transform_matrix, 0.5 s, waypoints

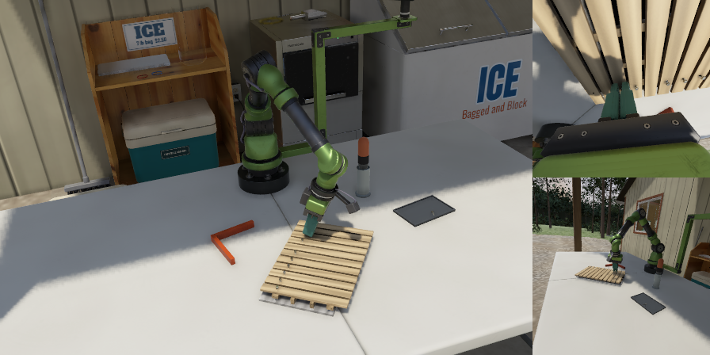R 383 22 811, -19 -24 -95, 79 -61 0, 6. Camera 1477 -346 1622, -85 20 -49, 27 96 -8
matrix: 0.578 0.794 -0.188 0.383 0.756 -0.608 -0.242 0.022 -0.307 -0.002 -0.952 0.811; gripper: 0.006

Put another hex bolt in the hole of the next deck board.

matrix: 0.578 0.795 -0.186 0.383 0.757 -0.607 -0.241 0.022 -0.304 -0.001 -0.953 0.808; gripper: 0.004
